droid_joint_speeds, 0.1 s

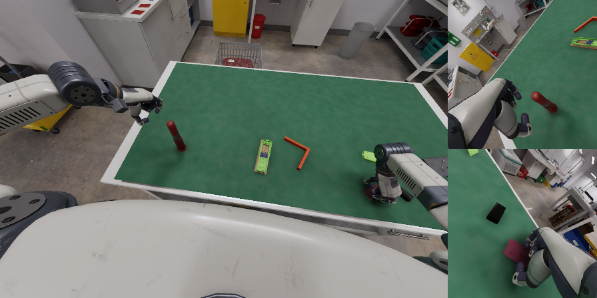R joints 25 60 -41 68 49 -102 149, 375 -609 -1, 0 0 -100, -86 -51 0, 20, tips 16 23 106, 17 72 107, 6 44 67, -10 42 60, -22 41 54. L joints 50 89 -54 129 76 -51 19, 441 319 251, 0 -1 -100, -91 42 0, 20, tips 17 -22 107, 17 -71 108, 6 -43 74, -10 -40 66, -21 -39 60. Torso joints 726. Base. Head 9 60. Camera 116 10 660, 49 8 -87, 15 -99 0

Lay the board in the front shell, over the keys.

[0.00, 0.09, 0.05, 0.13, 0.05, -0.10, 0.01, 0.82, 0.000, 0.000, 0.000, 0.000, 0.000, 0.000, 0.000, 0.000, 0.000, 0.000, 0.000, 0.000, 0.000, 0.000, 0.000, 0.00, 0.00, 0.00, 0.00, 0.00, 0.00, 0.00, 0.79, 0.000, 0.000, 0.000, 0.000, 0.000, 0.000, 0.000, 0.000, 0.000, 0.000, 0.000, 0.000, 0.000, 0.000, 0.000, 0.000, 0.000, 0.000, 0.00, 0.00, 0.00]
